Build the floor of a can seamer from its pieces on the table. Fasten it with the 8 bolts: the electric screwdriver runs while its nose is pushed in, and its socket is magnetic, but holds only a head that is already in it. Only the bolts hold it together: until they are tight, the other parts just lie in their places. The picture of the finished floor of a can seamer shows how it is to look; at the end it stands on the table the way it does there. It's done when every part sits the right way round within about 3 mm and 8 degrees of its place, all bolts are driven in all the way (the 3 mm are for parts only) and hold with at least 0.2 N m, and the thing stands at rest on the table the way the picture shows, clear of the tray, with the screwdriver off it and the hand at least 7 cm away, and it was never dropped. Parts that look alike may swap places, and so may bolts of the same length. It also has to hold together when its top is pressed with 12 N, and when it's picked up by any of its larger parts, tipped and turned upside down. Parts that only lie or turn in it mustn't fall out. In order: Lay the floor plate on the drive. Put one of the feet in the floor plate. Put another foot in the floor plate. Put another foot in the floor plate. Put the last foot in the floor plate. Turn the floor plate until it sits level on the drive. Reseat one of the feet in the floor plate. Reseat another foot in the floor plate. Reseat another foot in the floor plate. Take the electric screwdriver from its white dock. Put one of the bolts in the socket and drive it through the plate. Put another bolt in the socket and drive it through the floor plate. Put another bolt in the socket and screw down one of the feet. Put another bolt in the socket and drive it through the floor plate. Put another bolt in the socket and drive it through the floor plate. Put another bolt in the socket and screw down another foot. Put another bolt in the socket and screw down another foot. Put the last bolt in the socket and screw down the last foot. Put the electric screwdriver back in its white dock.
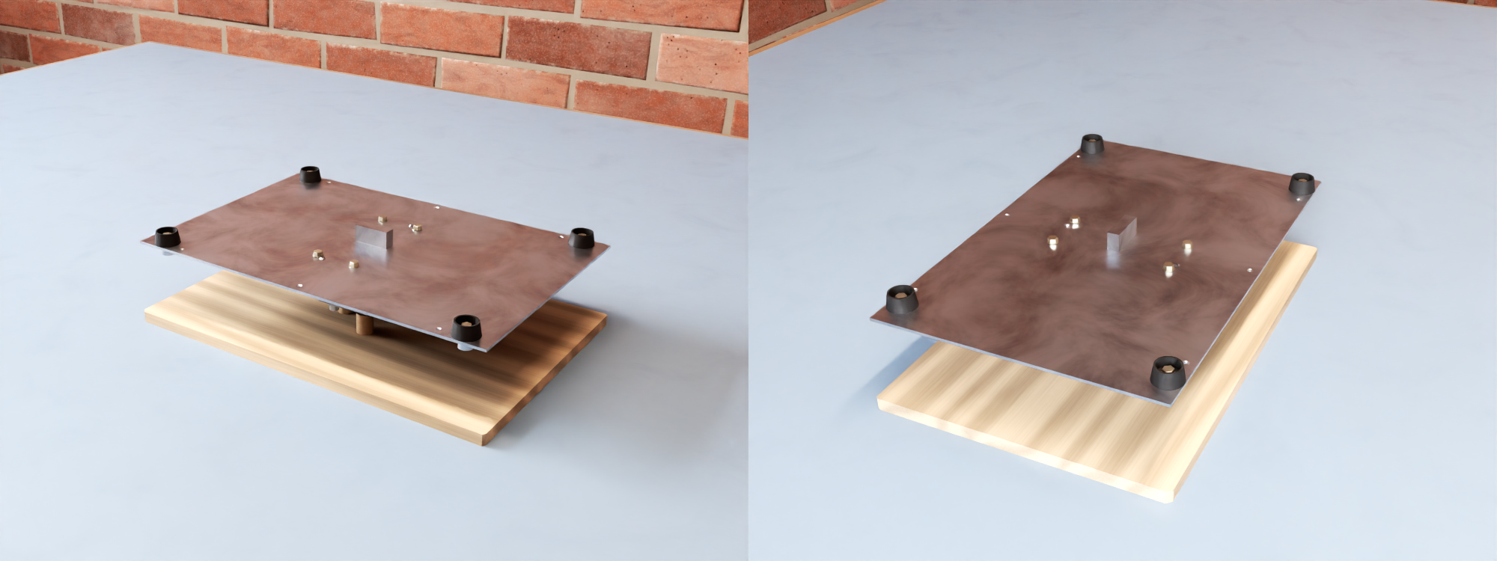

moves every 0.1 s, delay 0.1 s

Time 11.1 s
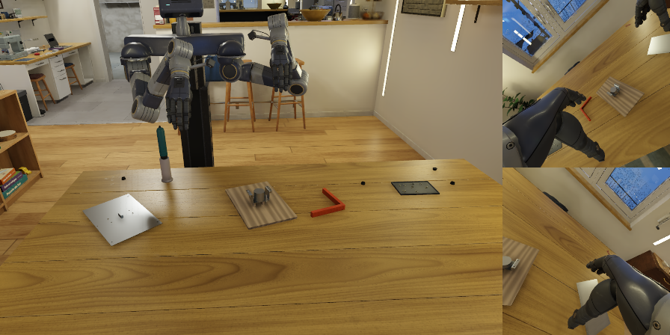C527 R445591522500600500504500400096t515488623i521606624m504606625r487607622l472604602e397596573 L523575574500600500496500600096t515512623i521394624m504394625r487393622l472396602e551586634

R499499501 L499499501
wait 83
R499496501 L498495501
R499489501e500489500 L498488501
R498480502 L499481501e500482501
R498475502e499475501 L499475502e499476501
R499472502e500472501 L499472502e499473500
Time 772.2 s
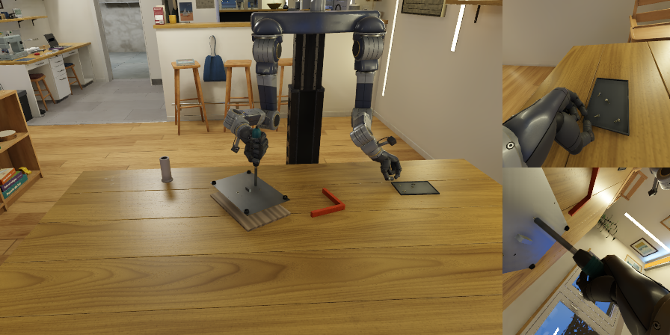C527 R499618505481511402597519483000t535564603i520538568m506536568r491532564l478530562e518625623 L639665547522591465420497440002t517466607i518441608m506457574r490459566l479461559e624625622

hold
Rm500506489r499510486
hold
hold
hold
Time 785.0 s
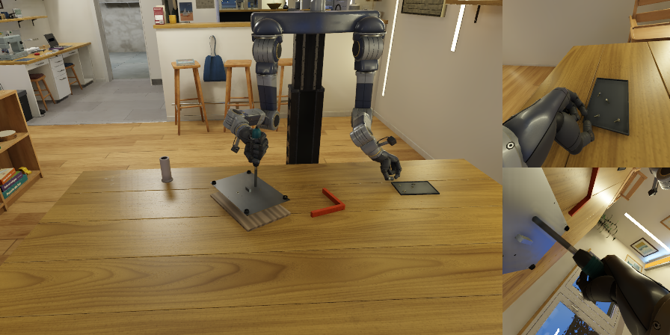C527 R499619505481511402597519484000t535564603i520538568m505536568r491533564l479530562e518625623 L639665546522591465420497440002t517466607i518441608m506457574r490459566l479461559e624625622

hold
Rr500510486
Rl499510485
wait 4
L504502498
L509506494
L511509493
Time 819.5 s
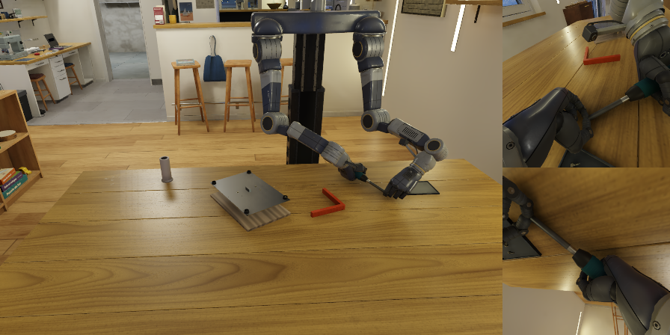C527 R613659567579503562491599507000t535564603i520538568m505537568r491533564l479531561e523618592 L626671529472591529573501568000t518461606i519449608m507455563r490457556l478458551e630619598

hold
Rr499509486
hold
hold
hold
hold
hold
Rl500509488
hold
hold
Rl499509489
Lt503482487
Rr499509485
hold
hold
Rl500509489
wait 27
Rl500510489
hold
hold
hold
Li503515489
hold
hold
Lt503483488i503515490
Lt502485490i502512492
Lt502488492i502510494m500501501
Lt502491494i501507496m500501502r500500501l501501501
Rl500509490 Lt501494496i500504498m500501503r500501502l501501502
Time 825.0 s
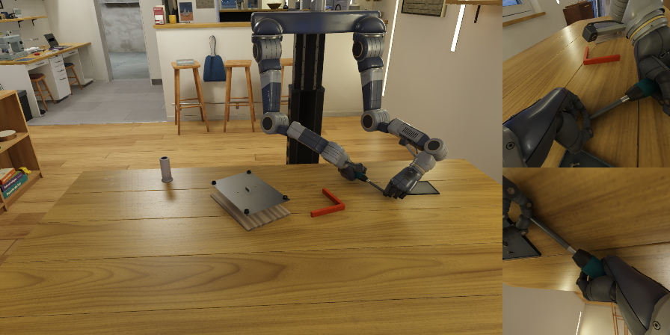C527 R613659567579503562491599507000t535564603i520538568m505537568r491533564l479531561e523618592 L626671529472591529573501568000t518461606i519449608m507456564r490457557l478458551e630619598

L499501501t501496497i500502499m500501504r500501503l501501503
Lm500500504r500501504l500501503
Lt501495497l500501503
Lt501494497i501503499m500500502
hold
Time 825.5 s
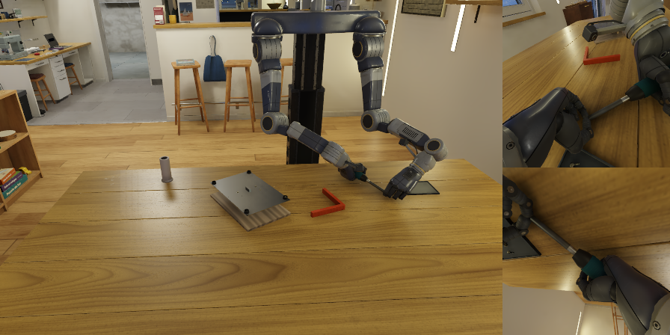C527 R613659567579503562491599507000t535564603i520538568m505537568r491533564l479531562e523619592 L626671529472591529573501568000t518461605i519449608m507456568r490459561l479460556e630619598

Lt501493496i501504498
Li500505498l500500499
Rl499509489
L499501501t500497498i500502499
Lt500501500i501500500l500500501
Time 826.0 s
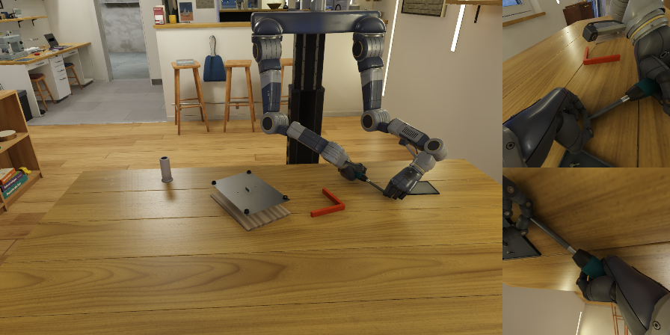C527 R613659567579503562491599507000t535564603i520538568m505537568r491533564l478531561e523618592 L626671529472591529573501568000t518461606i519449608m507456569r490459561l478460555e630619598

Rr500509486 Lt500502500i500498500l500500501
Lt500503500i500496500
Lt500505502i500495501
Lt500505502i500495501
Lt500505502i500495501
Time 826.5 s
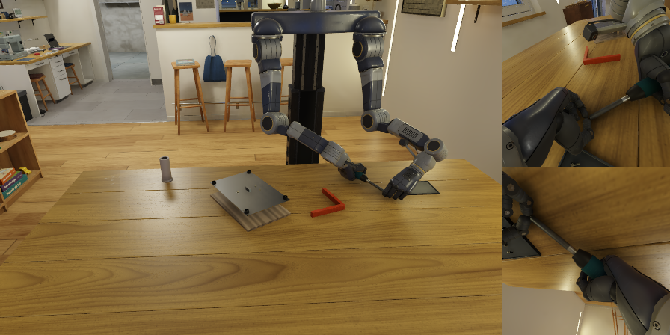C527 R613659567579503562491599507000t535564603i520538568m505537568r491533564l478531561e523619592 L626671529472592529573501568000t519464605i520445607m507456569r490459561l478460556e630619598

L499501502t500505501
Li500497501
hold
L499496502t498501501i498498501m500500505r500501505l501501504
Rl500509489 L499489502t499499500i499501499r500501504l501501503
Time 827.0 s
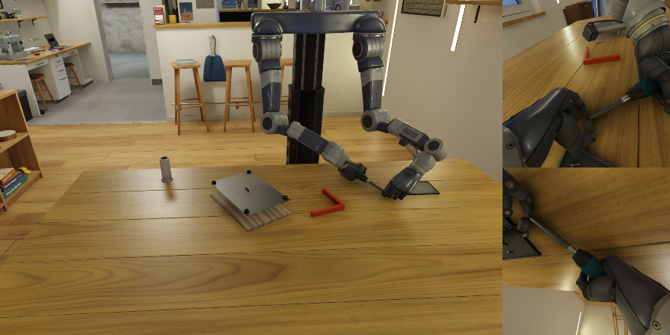C527 R613659567579503562491599507000t535564603i520538568m505537568r491533564l478531561e523619592 L626670529472591529573501568004t519468606i519441608m507457570r490459562l478461557e630619598

R497496503 L499484501500494500500t500495498i500504497m500500501r500500501l501500500
R494493507 L500485502500485500500t500494497i501506497m500500497r500500497
R493485507500501500500r499509485 L500490503500476500500t499499501i499498501m499500501r500500501l500500501
R494475504500502500500 L500496503500468500500
R489470494505508500500 L500499503501463500500m500500502r500500502
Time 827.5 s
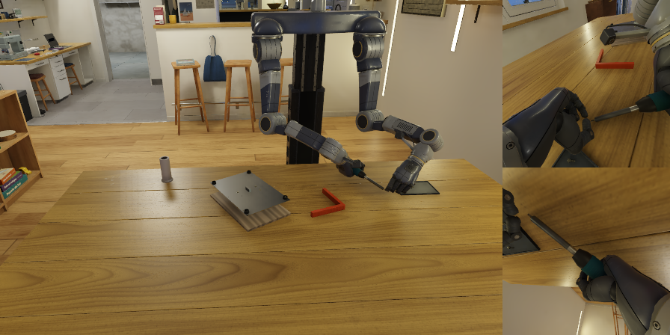C527 R611652569580502560491599508000t535564603i520538568m505537568r491533564l478531561e520620595 L626665529464592518546500589000t517464606i519443607m506457573r490460565l479461559e625623610

R481469483511517500500 L501500503501462500500t500501501m500500501r500500501
R474471476515523499500 L500500503500463500500
R471473474515524498500 L499499504500463499500
R470474475515523498500 L499499504500463499500
R470476476514522498500 L500500503500464500500
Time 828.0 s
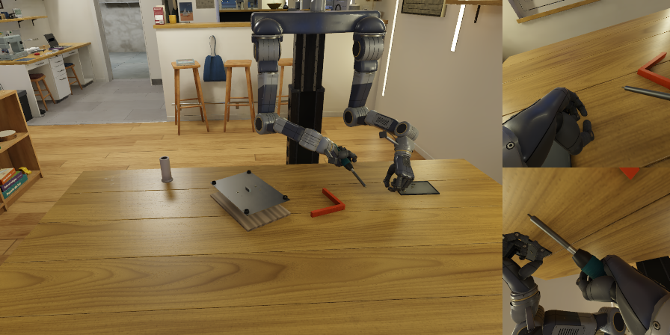C527 R598637555597490524502594535000t535564603i520538568m505537568r491533564l478531561e516623605 L626665529461592491477499597001t517465607i518441607m506457574r490460566l479461559e619624634

R470479477513521498500 L500500503500465501500
R470481477511519498500 L499500503500466501500
R470482478510518497500 L498500503500467500500
R469483479510518497500 L499499502500466500500
R468483479511518497500 L501499503500465500500
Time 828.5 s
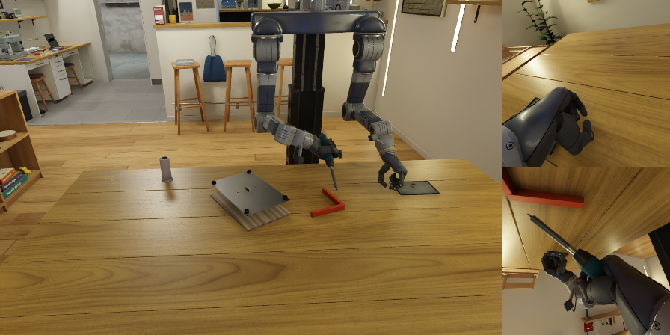C527 R581626541597484484522584550000t535564603i520538568m505537568r491533564l478531561e514624611 L626665530473591470424499565001t517465607i518441607m506457574r490460566l479461559e620623642

R466484478511519497500 L503500503500464500500
R464485478510519496500 L504500504500462500500
R463485478510518496500 L506499504500461500500
R462485478510518496500 L507499505500462500500
R462486478509518496500 L509500505501462501500
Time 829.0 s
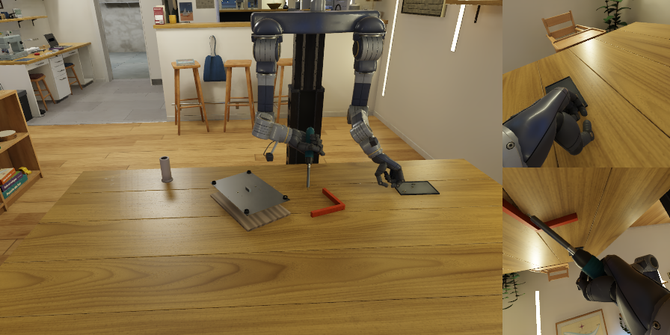C527 R561618527584484448547570554000t535564603i520538568m505537568r491533564l478531561e514624613 L629664531498591458400498501001t517465607i518441607m506457574r490460566l479461559e623625629

R461488478509517496500 L511500506501462501500
R461489478509516496500 L513500508501462501500
R461490478509516495500 L515500509501464501500
R461490479508517495500 L514500507501471501500
R461491480508516495500 L511499505500480501500
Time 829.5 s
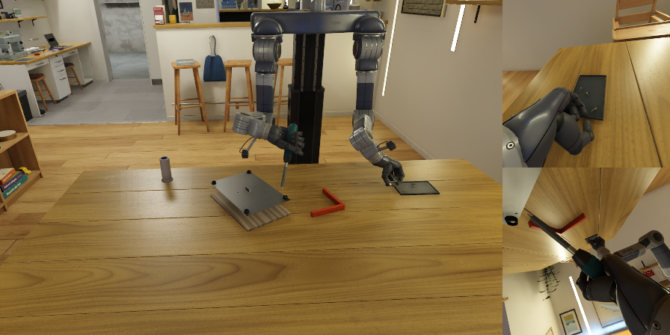C527 R538613513562488423569556547000t535564603i520538568m505537568r491533564l478531561e512624609 L637665534523591465420497440001t517465607i518441607m506457574r490460566l479461559e623623611

R461491481509516495500r499509486 L506499504500490501500
R460491481509516494500
R459492481508516494500l500510490
R459493480508516494500
R459493481508516493500
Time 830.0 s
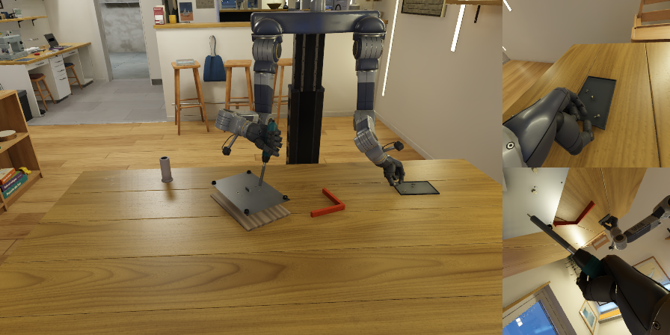C527 R515610501536496407586540531000t535564603i520538568m505537568r491533564l479531561e509622603 L639664535525591467425497434001t517465607i518441607m506457574r490460566l479461559e623623609

R459494481508516492500e495496485
R459494481509518491500
R462496482509518490500
R468502486508517491500
R478508491506513492500
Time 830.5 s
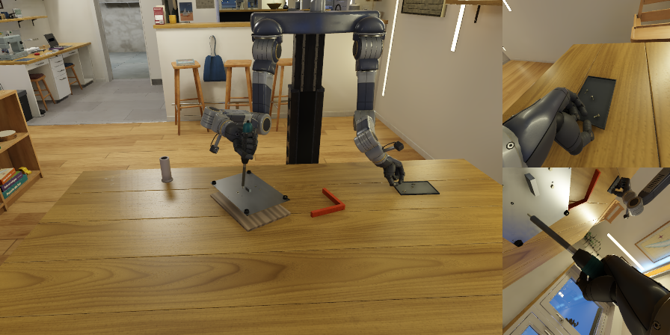C527 R492609491505507400598521507000t535564603i520538568m505537568r491533564l479531561e506620597 L639664535525591467425497434001t517465607i518441607m506457574r490460566l479461559e623623609

R490509496503508496500
R498507499501503499500l500509489
hold
R501500502501500500500
hold
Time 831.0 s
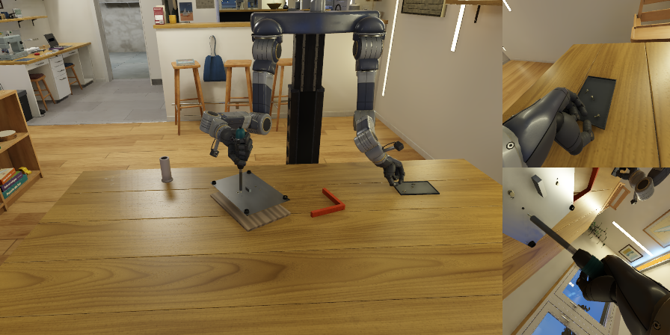C527 R489612489499510400599517501000t535564603i520538568m505537568r491533564l479531561e507621598 L639664535525591467425497434001t517465607i518441607m506457574r490460566l479461559e623623609

hold
R501498501501500500500l499509490
hold
hold
hold
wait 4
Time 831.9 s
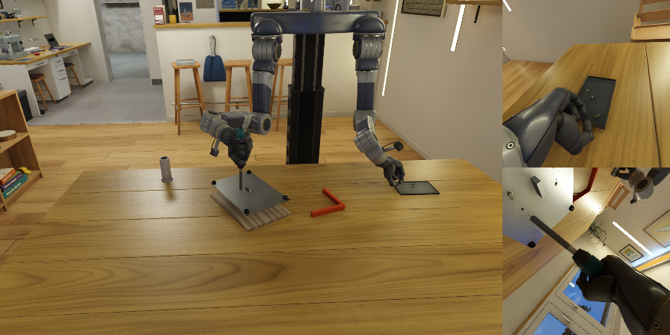C527 R489612489499510401599517501000t535564603i520538568m505537568r491533564l478531561e507621598 L639664535525591467425497434001t517465607i518441607m506457574r490460566l479461559e623623609

hold
hold
Rl500509489
hold
hold
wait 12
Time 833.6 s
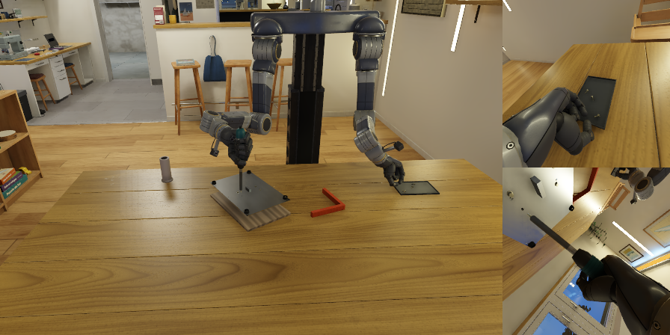C527 R489612489499510401599517501000t535564603i520538568m505537568r491533564l478531561e507621598 L639664535525591467425497434001t517465607i518441607m506457574r490460566l479461559e623623609

hold
hold
hold
hold
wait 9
Rl500509490
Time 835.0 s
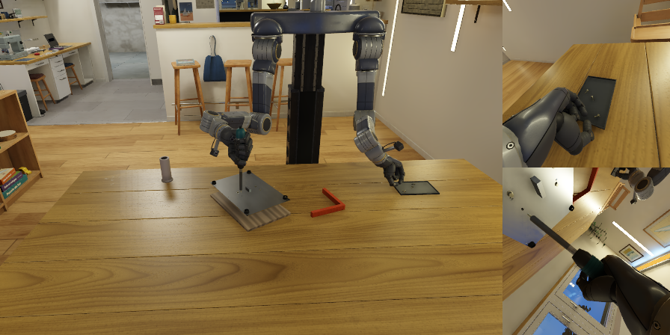C527 R489612489499510401599517501000t535564603i520538568m505537568r491533564l478531561e507621598 L639664535525591467425497434001t517465607i518441607m506457574r490460566l479461559e623623609

hold
Rr500509485
hold
hold
hold
Rr499510487
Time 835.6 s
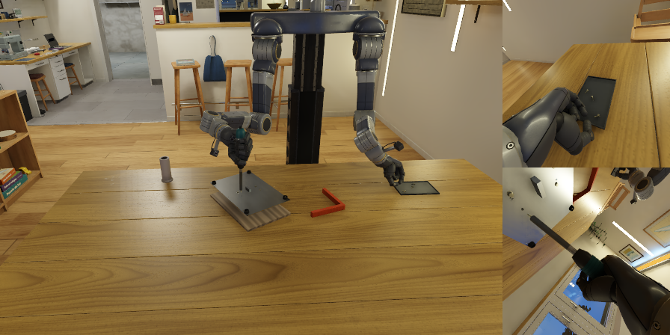C527 R489612489499510401599517501000t535564603i520538568m505537568r491532563l479531561e507621598 L639664535525591467425497434001t517465607i518441607m506457574r490460566l479461559e623623609

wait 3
R501500501
R502503500
R503505499r499510488
R503505500
R502504501
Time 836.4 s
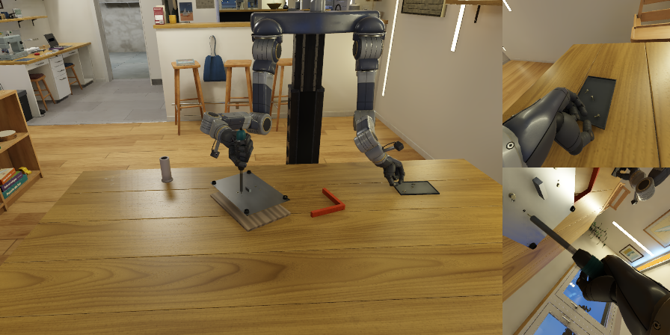C527 R490614489499510401599517501000t535564603i520538568m505537568r491532563l478531561e507621598 L639664535525591467425497434001t517465607i518441607m506457574r490460566l479461559e623623609

R501504501l499509489
R500503501
hold
hold
hold
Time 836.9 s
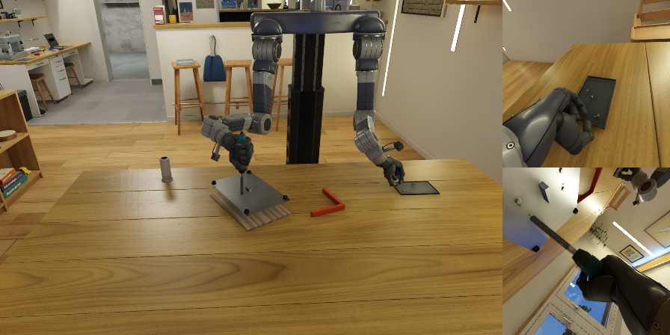C527 R490616489499510401599517501000t535564603i520538568m505537568r491532563l478531561e507621599 L639664535525591467425497434001t517465607i518441607m506457574r490460566l479461559e623623609

hold
Rr498510489
hold
Rl500509489
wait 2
Rr499510488
R501500501
hold
R501501501
hold
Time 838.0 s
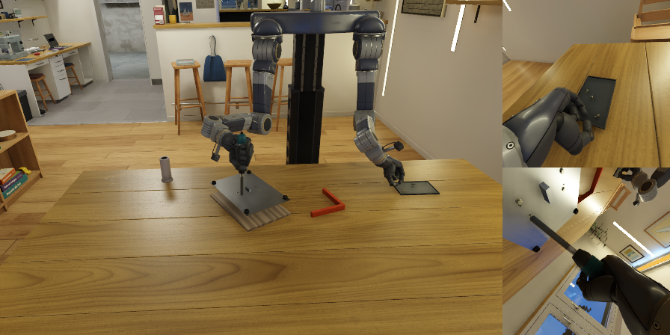C527 R490617489499510401599517501000t535564603i520538568m505537568r490533564l478531561e507621599 L639664535525591467425497434001t517465607i518441607m506457574r490460566l479461559e623623609

R500500501
hold
Rr500510488
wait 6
Rr499510489
hold
R501501502
R501502503
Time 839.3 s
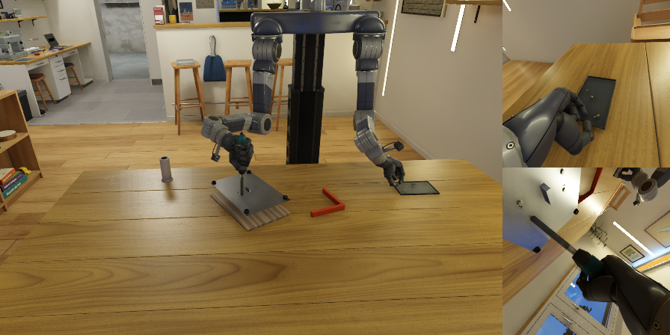C527 R490617489499511401599517501000t535564603i520538568m505537568r491533564l478531561e507621599 L639664535525591467425497434001t517465607i518441607m506457574r490460566l479461559e623623609

R500503503
R500505503
R500506503
R500506502
Ri502506488r498510488
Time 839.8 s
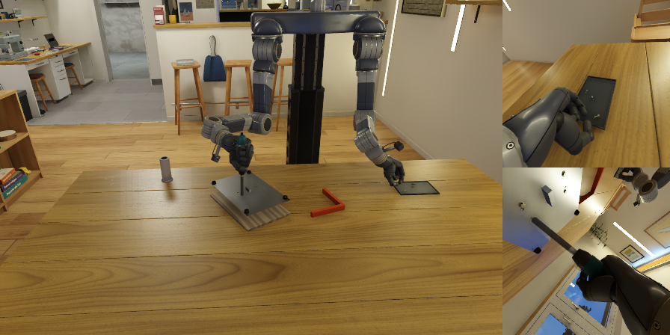C527 R490618489499510401599517500000t535564603i520538568m505537568r491533564l478531561e507621599 L639664535525591467425496434001t517465607i518441607m506457574r490460566l479461559e623623609

hold
hold
Ri501506488r499510488
hold
hold
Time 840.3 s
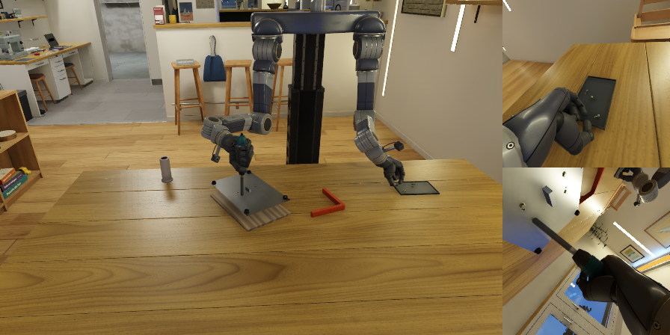C527 R490618489499510401599517500000t535564603i520538568m505537568r490533564l478531561e507621599 L639664535525591467425496434001t517465607i518441607m506457574r490460566l479461559e623623609

hold
hold
hold
hold
Rr500510488
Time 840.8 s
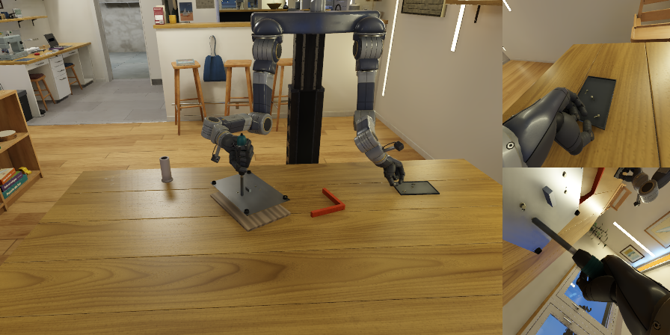C527 R490618489499510401599517500000t535564603i520538568m505537568r490533564l478531561e507621599 L639664535525591467425496434001t517465607i518441607m506457574r490460566l479461559e623623609

hold
Rl500508488
hold
hold
hold
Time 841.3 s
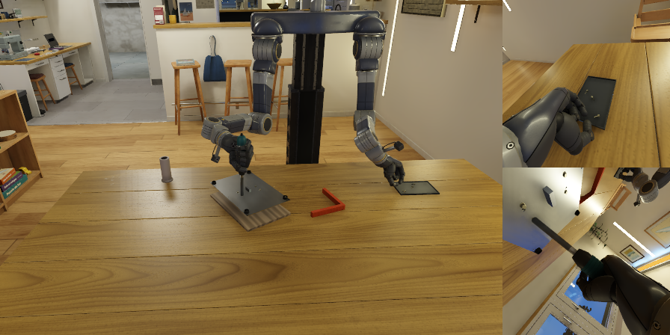C527 R490618489499510401599517500000t535564603i520538568m505537568r491533564l478531561e507621599 L639664535525591467425496434001t517465607i518441607m506457574r490460566l479461559e623623609

Rr499510488
hold
R501504503l500509489
hold
R501505502
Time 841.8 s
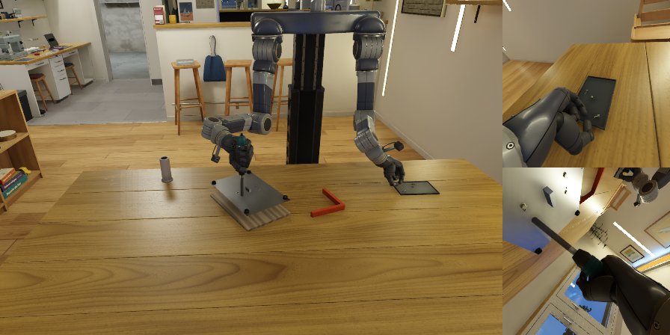C527 R490618489499510401599517500000t535564603i520538568m505537568r491533564l478531561e507621599 L639664535525591467425496434001t517465607i518441607m506457574r490460566l479461559e623623609

hold
hold
hold
hold
Ri500506488
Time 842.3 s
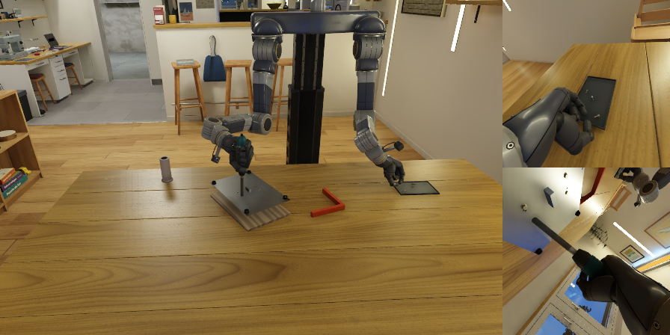C527 R490619489499510401599517501000t535564603i520538568m505537568r491533564l478531561e507621599 L639664535525591467425496434001t517465607i518441607m506457574r490460566l479461559e623623609

R501505502
hold
R500504502
Ri501506488r499510488
Rm501505488
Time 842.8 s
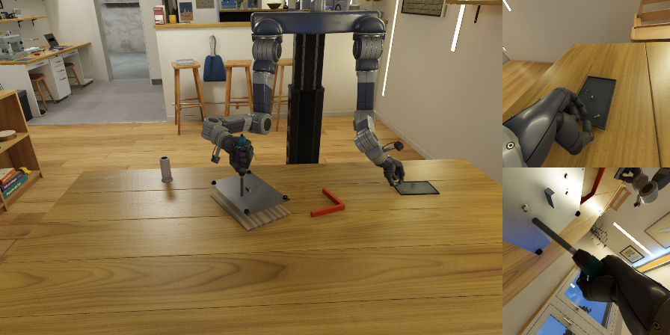C527 R490619489499510401599517501000t535564603i520538568m505537568r491533564l478531561e507621599 L639664535525591467425496434001t517465607i518441607m506457574r490460566l479461559e623623609

R500505503
hold
hold
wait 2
Ri502506488
R501503502
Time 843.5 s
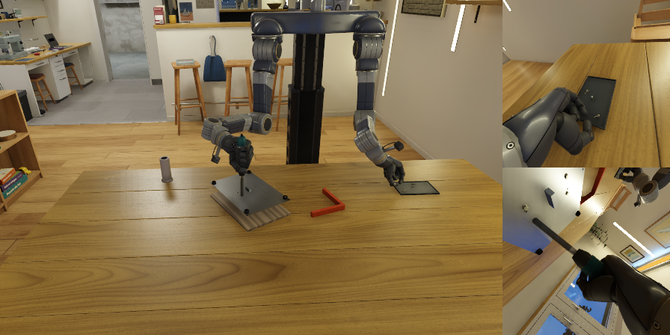C527 R490619489499510401599517501000t535564603i520538568m506537568r491533564l478531561e507621599 L639664535525591467425496434001t517465607i518441607m506457574r490460566l479461559e623623609

R501499501
R501497500
hold
hold
Rl499511488
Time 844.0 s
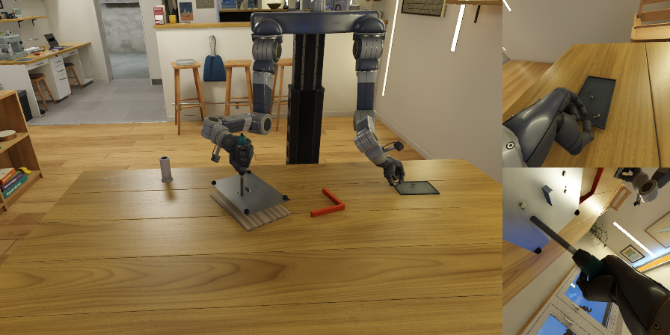C527 R490618489499511401599517501000t535564603i520538568m505537568r491533564l478531561e507621599 L639664535525591467425497434001t517465607i518441607m506457574r490460566l479461559e623623609

Ri501506488
hold
Rm500506488
hold
hold
hold
Ri500506488
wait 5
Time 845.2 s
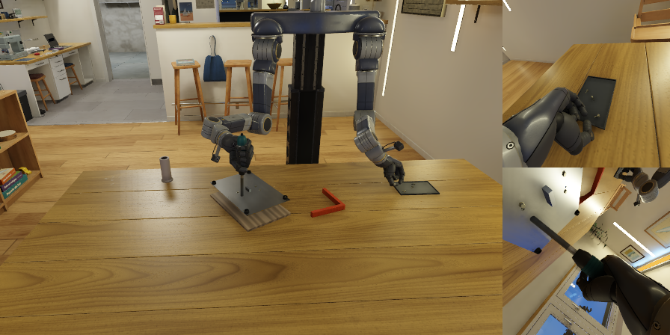C527 R490618489499511401599517501000t535564603i520538568m505537568r491533564l478531561e507621599 L639664535525591467425496434001t517465607i518441607m506457574r490460566l479461559e623623609

hold
hold
Ri501505488
hold
hold
hold
hold
hold
Ri501506488
hold
hold
hold
hold
hold
hold
Rm500506489
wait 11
Ri502506488
hold
hold
hold
hold
hold
Ri501506488
hold
hold
hold
hold
hold
hold
Ri500506488
Rm501506488
hold
hold
hold
hold
hold
hold
Ri501506488
hold
hold
hold
hold
hold
Rm500506489
hold
hold
hold
hold
Ri502506488l498510488
hold
hold
Rl499511488
hold
Ri501506488
hold
hold
hold
Rl499511487
hold
Ri500506488
hold
hold
Rl500511488 L503502499
L509506496
L512508494
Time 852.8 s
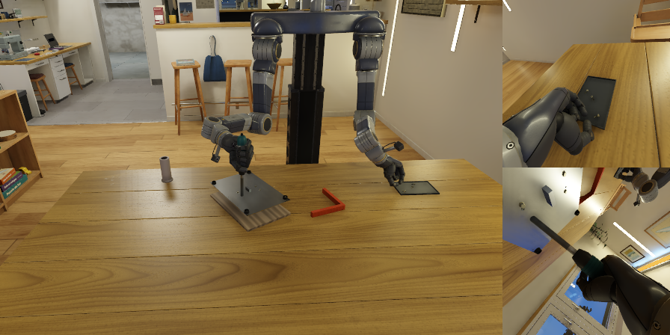C527 R490618489499511401599517501000t535564603i520538568m505537568r491533564l478531561e507621599 L639665535525591467425496434001t517465607i518441607m506457574r490460566l479461559e623623608

Rl499510488 L510509495
Ri501506488 L506509497
L502508499
L500506501500499500500
hold
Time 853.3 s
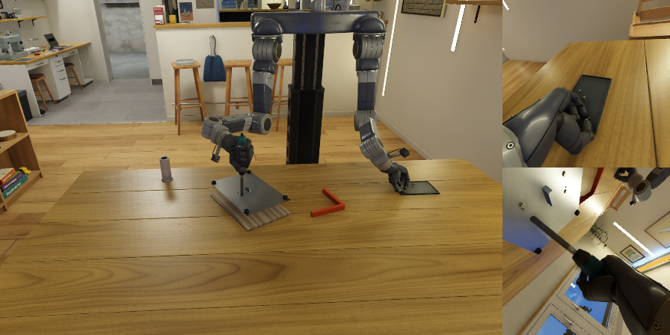C527 R490618489499511401599517501000t535564603i520538568m505537568r491533564l478531561e507621599 L643670532525591467425497433000t518464606i518441607m506457574r490460566l479461559e623623607

hold
Lt499502501
Lt499496501i500504501
hold
Li500504501
L500503501t499497500i500505500
hold
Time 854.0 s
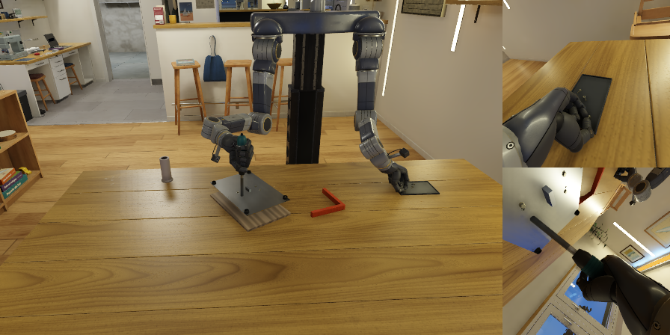C527 R490618489499511401599517501000t535564603i520538568m505537568r491533564l478531561e507621599 L643670532525591467426496433000t518460606i519445608m506457574r490460566l479461559e623623607

Lt499497500i500503500
L500501501t499500499i500501499
L500499501t500498498i501503498m500500498r500500498l500500498
Ri502506488 L500496502i501504498m500500497r500500497
L500492502t500497498m500500497l501500497
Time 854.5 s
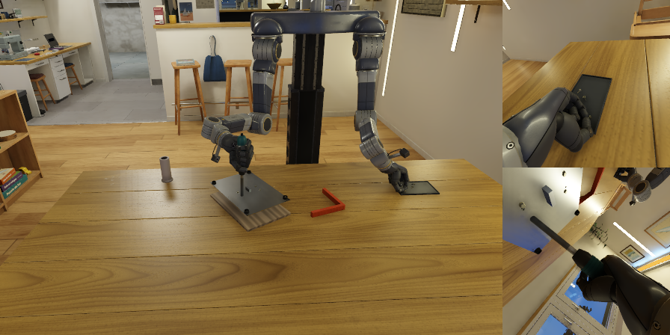C527 R490618489499511401599517501000t535564603i520538568m505537568r491533564l478531561e507621599 L643669532525591468426497433000t518460606i519447608m506457573r490460565l479461559e623623607

Rl499511489 L500492501m500500497r500500497
L500496501t500496498m500500497r500500497l501499497
Lm500500497
Ri501506488 Lm500500497r500500497l500500498
Lm500500497l500500498
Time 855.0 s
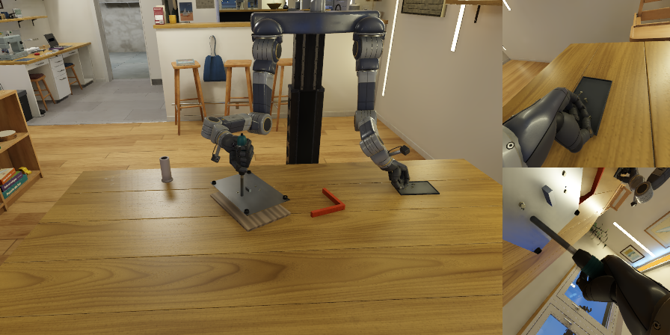C527 R490618489499511401599517501000t535564603i520538568m505537568r491533564l478531561e507621599 L643667533525591468426497433000t518460606i519447608m506457568r490460561l480460555e623623607

Lm500500497r500499497
Lm500499498
Lm500499498l500499499
Lr499499499
hold
Ri500506488 Lr499499499l500499499
Lt501496498
L500499501500503500500
